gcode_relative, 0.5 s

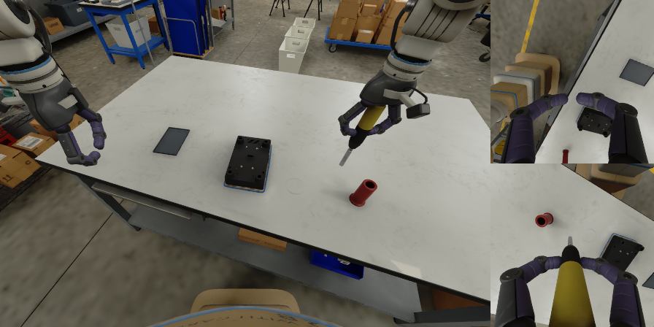R 446 -261 257, 3 4 -100, -9 100 4, 22, tips 0 -21 129, 0 18 131. L 370 288 278, 1 0 -100, 98 19 1, 11, tips 0 14 130, 0 -14 131. Base. Head 0 50. Camera 102 -1 569, 64 0 -77, 0 -100 0

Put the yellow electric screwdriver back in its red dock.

T1 G91 G1 X0.3 Y-0.6 Z-0.3 A0.0 B0.0 C0.0 S7.3
T2 G91 G1 X0.0 Y-0.6 Z0.1 A0.0 B0.0 C0.0 S11.0
M100 (base) -23.7 -79.2 -1.8
